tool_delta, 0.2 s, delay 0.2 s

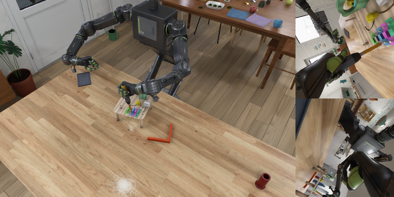R -374 988 1259, 69 12 -72, 72 1 69, 0, tips 17 39 106, 19 51 108, 6 43 70, -10 41 62, -22 40 56. L -181 883 869, -82 42 -38, 36 -12 -92, 0, tips 65 -96 79, 21 -30 71, 5 -28 60, -11 -27 54, -27 -32 61. Base. Camera 1890, -1 71 70, 100 2 0

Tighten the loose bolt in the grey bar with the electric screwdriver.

R500500500t500502499i500500499m500500501r500500500l500500500 L508508485500487495500t498500501i499500497m500498499r500498497l500499499 B500500500
